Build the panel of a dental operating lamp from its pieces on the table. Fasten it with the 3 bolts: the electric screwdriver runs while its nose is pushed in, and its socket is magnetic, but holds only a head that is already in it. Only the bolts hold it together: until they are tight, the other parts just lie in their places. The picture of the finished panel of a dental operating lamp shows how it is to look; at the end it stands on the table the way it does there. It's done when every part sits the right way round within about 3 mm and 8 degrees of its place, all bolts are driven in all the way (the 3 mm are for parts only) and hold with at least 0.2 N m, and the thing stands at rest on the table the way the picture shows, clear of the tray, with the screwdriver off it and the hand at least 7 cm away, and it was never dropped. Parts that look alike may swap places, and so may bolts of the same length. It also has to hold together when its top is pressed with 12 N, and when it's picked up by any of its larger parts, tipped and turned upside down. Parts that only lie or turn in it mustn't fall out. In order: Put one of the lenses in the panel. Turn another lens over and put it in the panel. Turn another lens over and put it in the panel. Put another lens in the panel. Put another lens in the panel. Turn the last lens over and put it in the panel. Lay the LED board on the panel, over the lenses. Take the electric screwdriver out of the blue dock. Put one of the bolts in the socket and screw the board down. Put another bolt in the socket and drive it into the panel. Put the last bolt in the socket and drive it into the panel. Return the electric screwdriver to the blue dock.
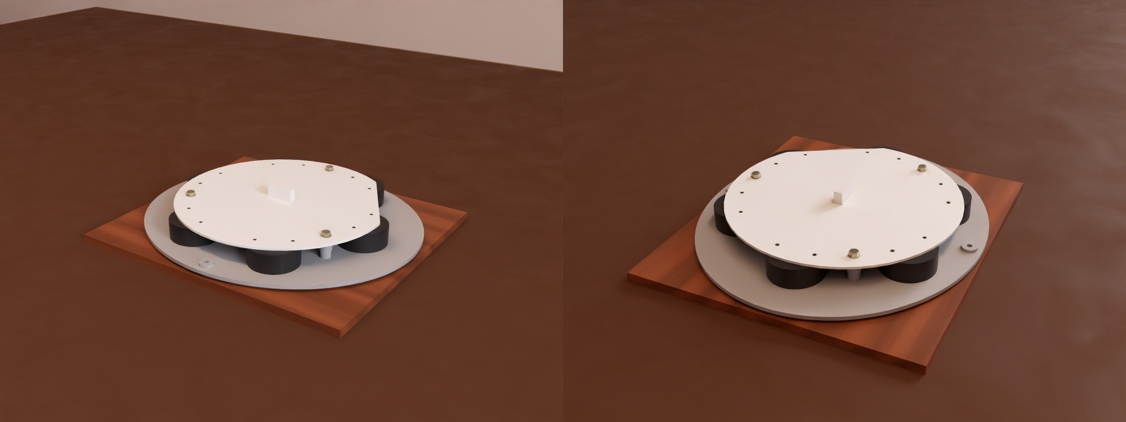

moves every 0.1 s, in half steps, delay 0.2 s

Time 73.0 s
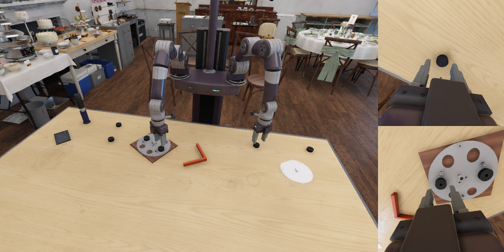C536 R463680453501600501429500570044e471568495 L604686465500600500404500471052e597563488

R499448503e498450496 L500446500e501450497
R499442503e498444496 L498440501e500442496
R501436502e498438496 L499436503e501438497
R501436502e500436494 L501436502e499440498
R500440500e498438490 L501440502e499444498
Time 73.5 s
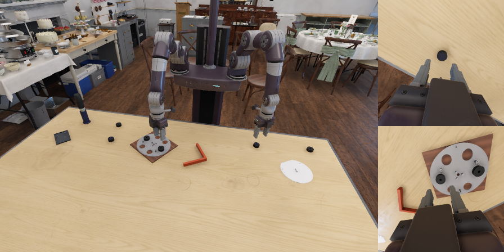C536 R463667453501600501429500570044e471554496 L604673465500600500404500471052e596548488

R497448499e497446488 L499450503e499454498
R497460497e496456484 L499464503
R498476496e496472486 L498478501
R499490498 Le500494500
Re498498494
